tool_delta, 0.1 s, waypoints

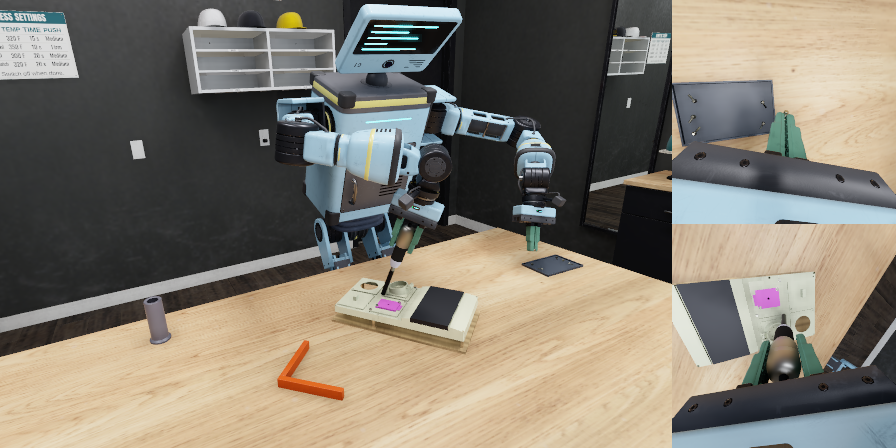R 140 344 877, -30 94 16, -88 -33 33, 34. L 565 463 1107, -13 92 -37, -98 -18 -11, 2. Base. Camera 1294, -2 31 95, 100 5 0

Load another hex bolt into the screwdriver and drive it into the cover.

R501490499493500500466 L507513500495506505498 B500500500
